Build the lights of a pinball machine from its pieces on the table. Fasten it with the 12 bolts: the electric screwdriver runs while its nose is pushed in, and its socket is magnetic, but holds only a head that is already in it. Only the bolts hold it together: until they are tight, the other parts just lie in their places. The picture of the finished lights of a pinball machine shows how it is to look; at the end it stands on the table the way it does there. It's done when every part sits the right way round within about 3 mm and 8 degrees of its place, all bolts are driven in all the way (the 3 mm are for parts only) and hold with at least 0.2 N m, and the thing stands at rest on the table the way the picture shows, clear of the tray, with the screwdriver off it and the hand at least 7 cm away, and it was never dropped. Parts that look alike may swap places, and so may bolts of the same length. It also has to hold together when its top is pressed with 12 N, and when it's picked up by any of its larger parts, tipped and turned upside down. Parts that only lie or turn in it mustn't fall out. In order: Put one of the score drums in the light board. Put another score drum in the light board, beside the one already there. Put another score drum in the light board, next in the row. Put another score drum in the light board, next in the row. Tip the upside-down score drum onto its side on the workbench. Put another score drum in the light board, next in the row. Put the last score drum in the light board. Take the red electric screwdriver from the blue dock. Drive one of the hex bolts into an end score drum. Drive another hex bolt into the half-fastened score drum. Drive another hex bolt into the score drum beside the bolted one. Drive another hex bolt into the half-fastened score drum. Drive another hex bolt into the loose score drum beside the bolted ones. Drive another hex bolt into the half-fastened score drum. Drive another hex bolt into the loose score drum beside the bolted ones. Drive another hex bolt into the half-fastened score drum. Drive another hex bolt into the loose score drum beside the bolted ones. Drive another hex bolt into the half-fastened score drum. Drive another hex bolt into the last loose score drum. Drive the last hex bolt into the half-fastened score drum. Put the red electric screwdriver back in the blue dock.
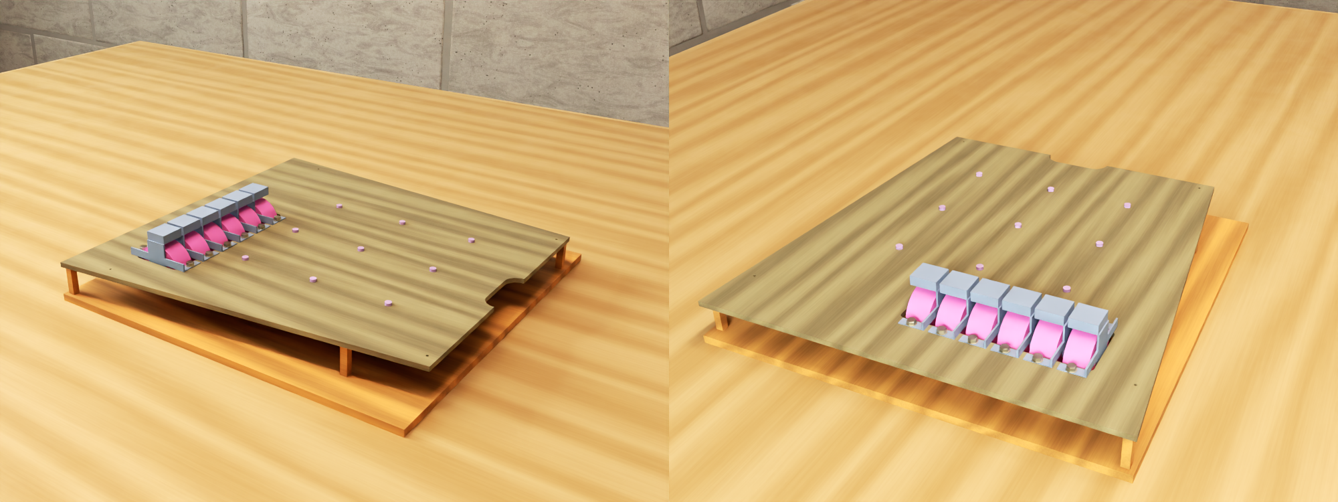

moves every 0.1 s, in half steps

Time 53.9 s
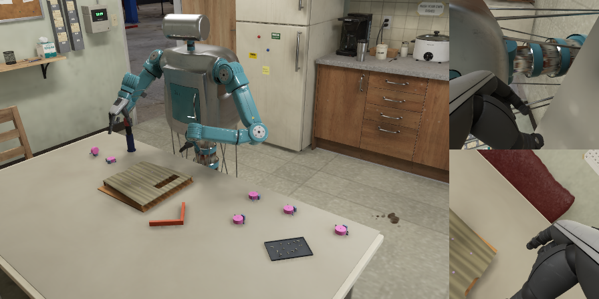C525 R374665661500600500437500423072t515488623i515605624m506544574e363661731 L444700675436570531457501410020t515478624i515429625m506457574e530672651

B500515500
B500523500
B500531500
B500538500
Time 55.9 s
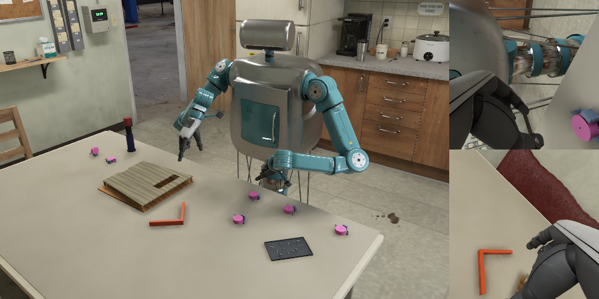C525 R463665588500600500436500423072t515488623i515605624m506544574e452661658 L533700602436570531457501410020t515478624i515429625m506457574e619672577

B500537500
B500529500
B500521500
B500513499
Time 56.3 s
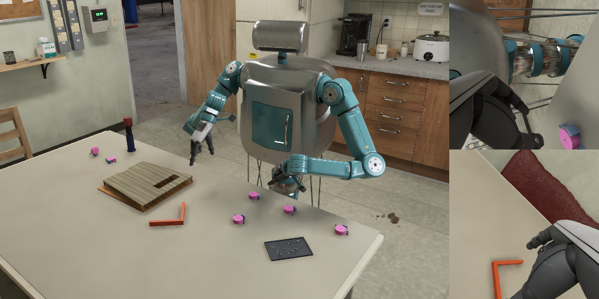C525 R474665579500600500436500423072t515488623i515605624m506544574e462661649 L544700593436570531457501410020t515478624i515429625m506457574e629672568

B500506499
hold
hold
hold
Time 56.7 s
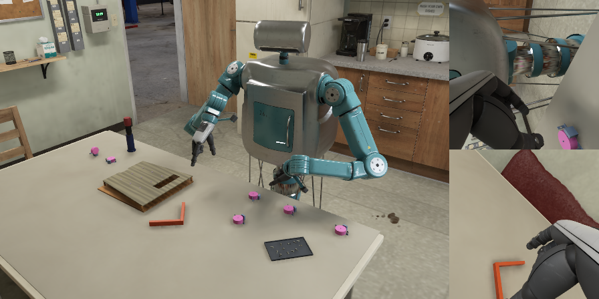C525 R474665578500600500436500423072t515488623i515605624m506544574e463661649 L545700592436570531456501410020t515478624i515429625m506457574e630672567

hold
hold
hold
hold
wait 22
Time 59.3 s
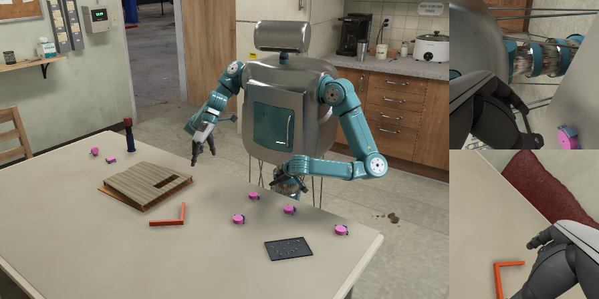C525 R475665578500600500436500423072t515488623i515605624m506544574e464661649 L545700592436570531456501410020t515478624i515429625m506457574e630672567

L496512503
L489532506
L477552510
L468568514500502500500
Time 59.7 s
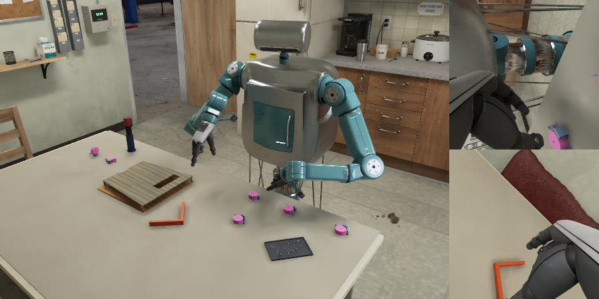C525 R475665578500600500436500423072t515488623i515605624m506544574e464661649 L541708594436570532456501410020t515478624i515429625m506457574e628674569

L466566516
L470550515
L480530512
L491512506
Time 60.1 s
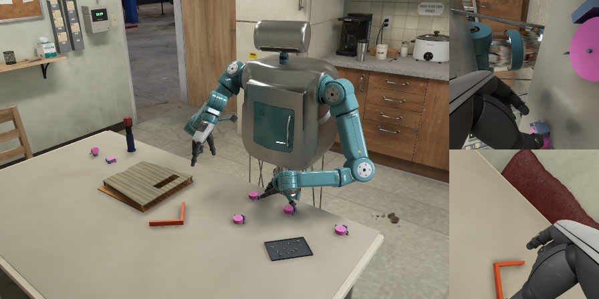C525 R475665578500600500436500423072t515488623i515605624m506544574e464661649 L536717597436570532455501410020t515478624i515429625m506457574e622678572

hold
hold
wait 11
L498502500
L491512506
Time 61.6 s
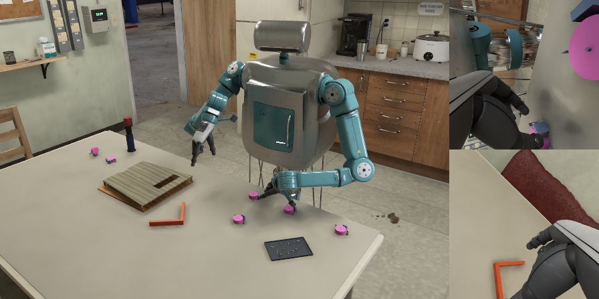C525 R475665578500600500436500423072t515488623i515605624m506544574e464661649 L535718597436570532456501410020t515478624i515429625m506457574e621678572

L483518509
L481518509
L485516507
L489514506
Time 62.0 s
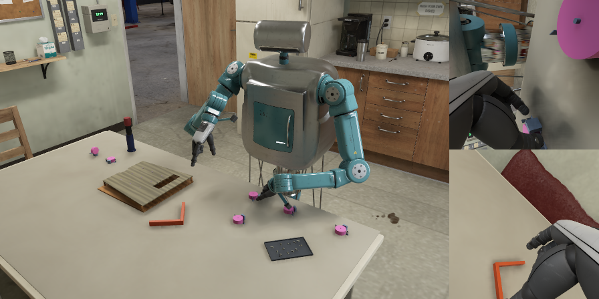C525 R475665578500600500436500423072t515488623i515605624m506544574e464661649 L532722599436570532456501410020t515478624i515429625m506457574e618679574

L492508503
hold
L500502500
Lt500496500i500503500
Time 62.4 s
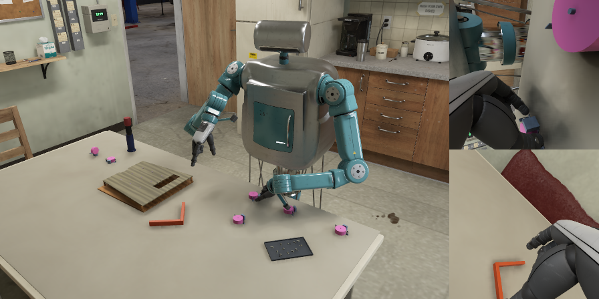C525 R475665578500600500436500423072t515488623i515605624m506544574e464661649 L531722599436570532456501410020t515478624i515429625m506457574e617680574

Lt500494500i500504500
Li500504500
Lt500495500i500504500
Lt500496500i500504500
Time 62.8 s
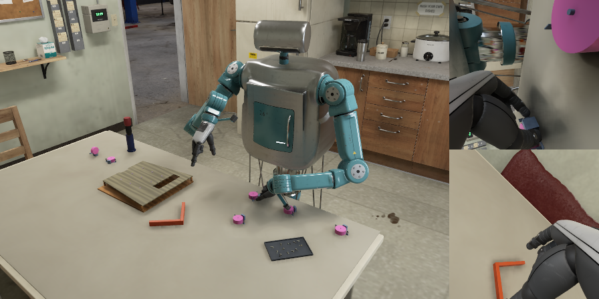C525 R475665578500600500436500423072t515488623i515605624m506544574e464661649 L531723599436570532456501410011t515471624i516434625m506457574e617680574

Lt500496500i500504500
Lt500496500i500505500
Lt500496500i500505500
Lt500496500i500505500
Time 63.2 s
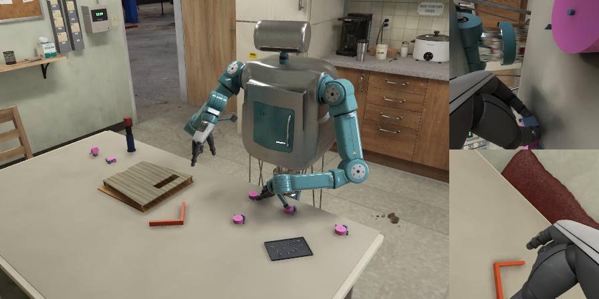C525 R475665578500600500436500423072t515488623i515605624m506544574e464661649 L531722599436570532456501410005t515468625i515438626m506457574e617680574

Lt500497499i500503499
Lt501492497i501507497m500500498
Lt501488496i502512496m500500497
Lt501487496i502512496
Lm500500497
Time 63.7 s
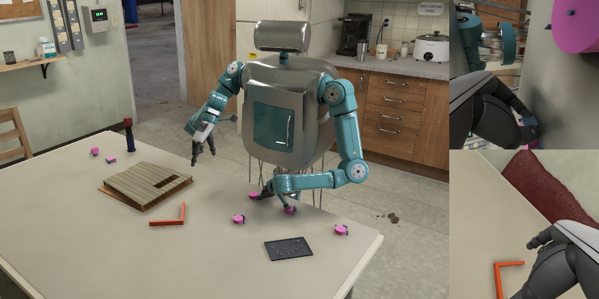C525 R475665578500600500436500423072t515488623i515605624m506544574e464661649 L531723599436570532456501410003t515466624i516439625m506457571e617680574

Lm500500497
Lm500500497
Lm500500497
Lm500500497
Lm500500497
Lm500500497
Lm500500497
hold
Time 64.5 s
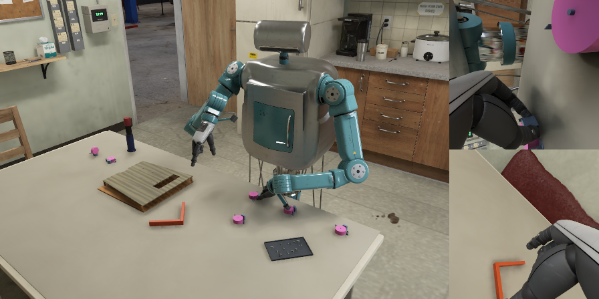C525 R475665578500600500436500423072t515488623i515605624m506544574e464661649 L531723599436570532456501410004t515466624i516439625m507456564e617680574

Lm500499498
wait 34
L500498500
L500484500
L500466500
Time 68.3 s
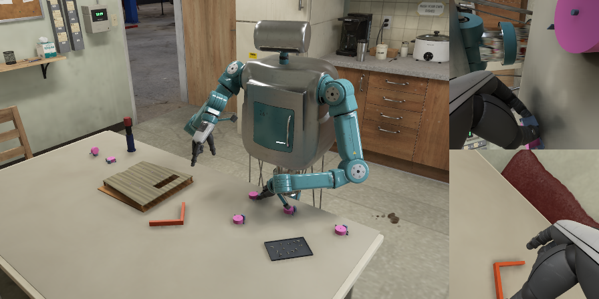C525 R475665578500600500436500423072t515488623i515605624m506544574e464661649 L531721599436570532456500410004t515466624i516439625m507455563e617679574

L500450498500498498500
L501442496502498498500
L502446488507492491500
L502460475511484484500
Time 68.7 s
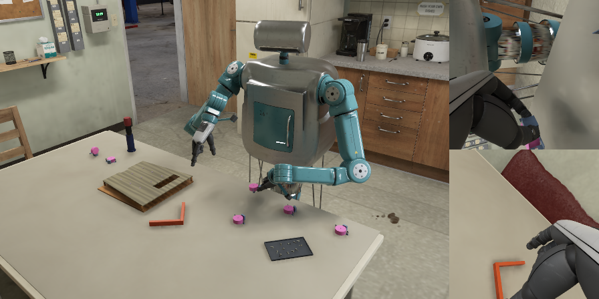C525 R475665578500600500436500423072t515488623i515605624m506544574e464661649 L532710598438572531458503409004t515466624i516439625m507455563e617678571

L502476465515478479500e501498494
L504488463517476479500
L504494465517476479500
L504496463516476477500
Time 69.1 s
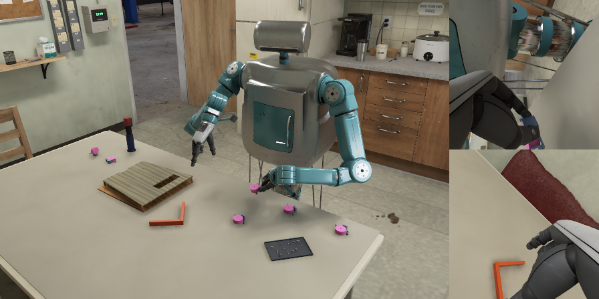C525 R475665578500600500436500423072t515488623i515605624m506544574e464661648 L533707590444577530476519405004t515466624i516439625m507455563e618677569

L504494461516476477500
L504492463515476479500
L504492465515476479500
L502492463514476477500
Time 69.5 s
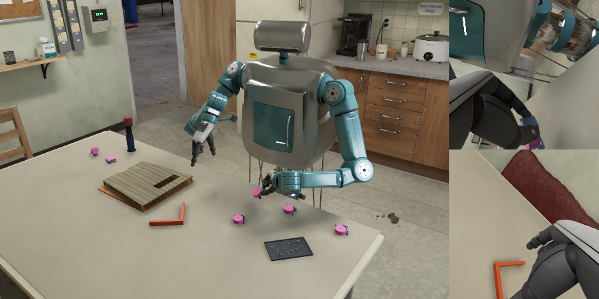C525 R475665578500600500436500423072t515488623i515605624m506544574e464661648 L534705582452583530498533405004t515466624i516439625m507455563e618676567

L502492463516476477500
L504492463517476479500
L504494463515476479500
L502494461514476477500
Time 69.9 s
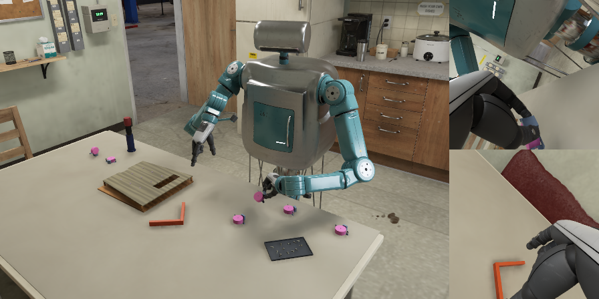C525 R475665578500600500436500423072t515488623i515605624m506544574e464661648 L535704574461586532520542412004t515466624i516439625m507455563e618675565

L502492461516476477500
L502494461516476477500
L504494463515476479500
L504494463515476479500
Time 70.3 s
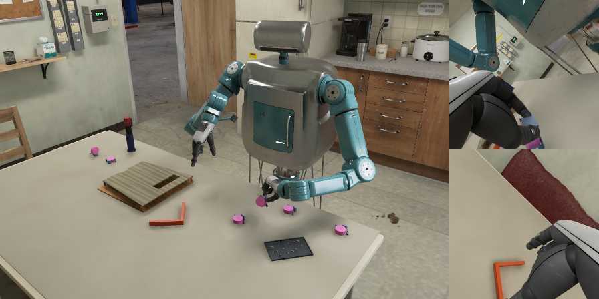C525 R475665578500600500436500423072t515488623i515605624m506544574e464661648 L535703566470588536543547423004t515466624i516439625m507455563e618673562

L504494461514476477500
L504494461514476477500
L504494461516476477500
L504494463517476479500
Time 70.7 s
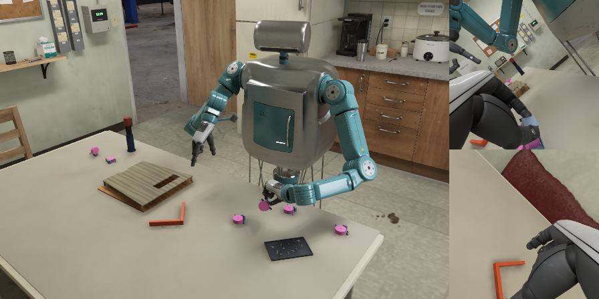C525 R475665578500600500436500423072t515488623i515605624m506544574e464661648 L536701558478588542563546438004t515466624i516439625m507455563e618671559

L504494463515476479500
L504494461514476477500
L504494461514476477500
L504494461514476477500
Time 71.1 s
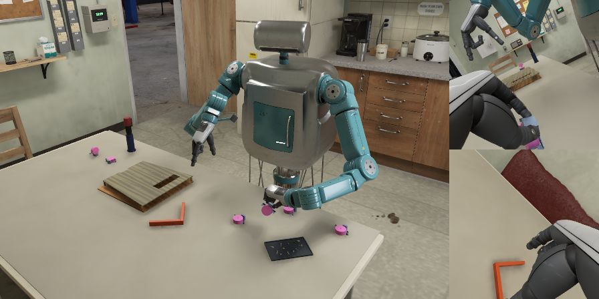C525 R475665578500600500436500423072t515488623i515605624m506544574e464661648 L537700550484586549580540455004t515466624i516439625m507455563e617669556

L505494461514476477500
L505494461517476479500
L505494461517474479500
L505494461514474477500
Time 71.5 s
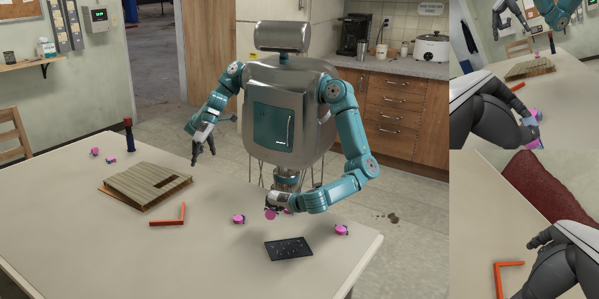C525 R475665578500600500436500423072t515488623i515605624m506544574e464661648 L539698542489582557592530476004t515466624i516439625m507455563e617667553

L505496461514476477500
L504494463515478479500
L504494463517476479500
L506494463514476477500
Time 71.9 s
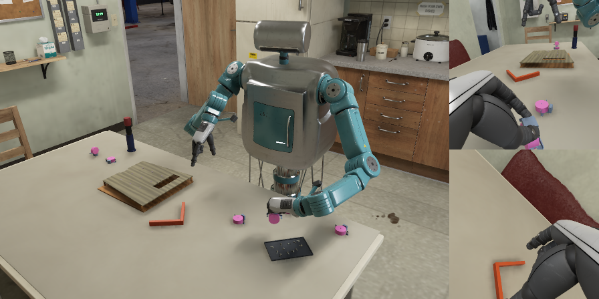C525 R475665578500600500436500423072t515488623i515605624m506544574e464661648 L540697534491576564599515495004t515466624i516439625m507455563e616664550

L506496463514476477500
L506494464513478480500
L504496475510486486500
hold
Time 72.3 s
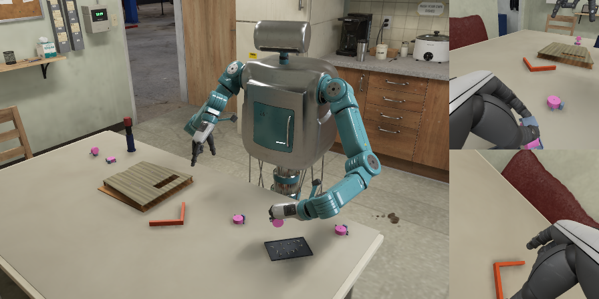C525 R475665578500600500436500423072t515488623i515605624m506544574e464661648 L541696527492571570599501511004t515466624i516439625m507455563e615661547

L500500500
hold
L500500500500498500500
hold
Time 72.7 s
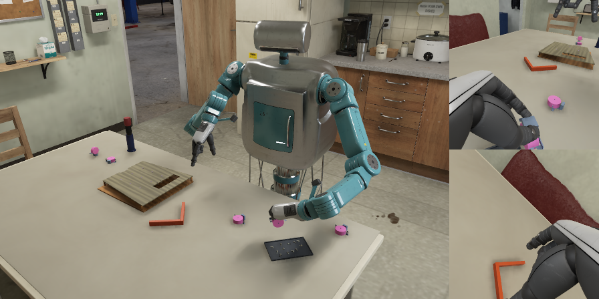C525 R475665578500600500436500423072t515488623i515605624m506544574e464661648 L541696527492571570599500512004t515466624i516439625m507455563e615661547

L500500500500500500500
hold
hold
B500499498
B501495489
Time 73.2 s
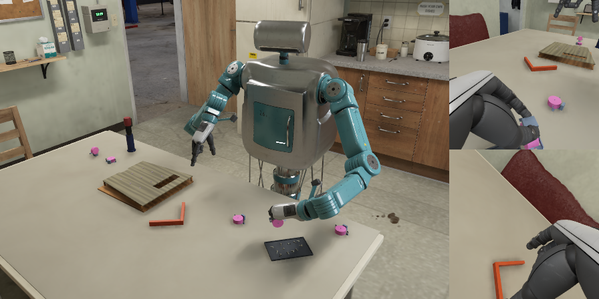C525 R474665579500600500436500423072t515488623i515605624m506544574e463661649 L540696527492571570599500511004t515466624i516439625m507455563e615661547

B502488474
B503480458
B504474445
B505470437
